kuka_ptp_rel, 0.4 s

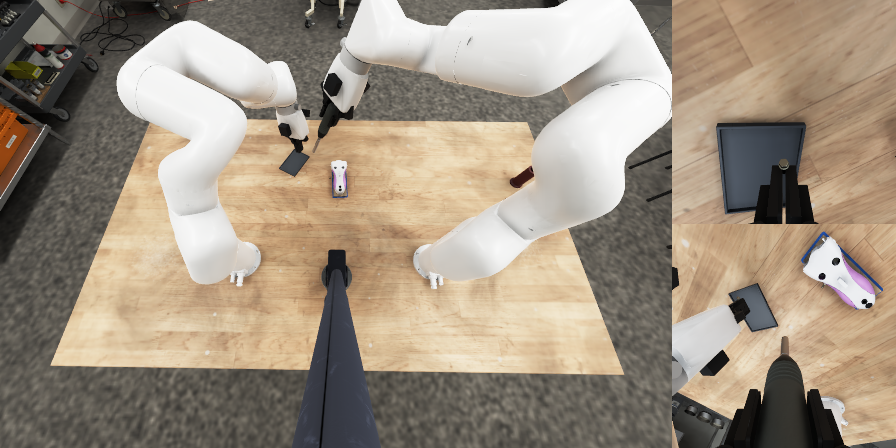R joints 38 -1 -3 113 25 61 74, 431 25 288, -8 39 -92, -77 -61 -20, 32. L joints 57 26 -42 117 31 57 -29, 500 157 72, -19 -11 -98, -40 -90 18, 2. Camera -104 1 782, 36 0 -93, 1 -100 0

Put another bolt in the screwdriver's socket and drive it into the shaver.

R: GRIP(20.0)
L: PTP_REL {A1 -6.59, A2 -9.72, A3 6.46, A4 9.28, A5 11.11, A6 -10.09, A7 -33.05}
L: GRIP(0.0)
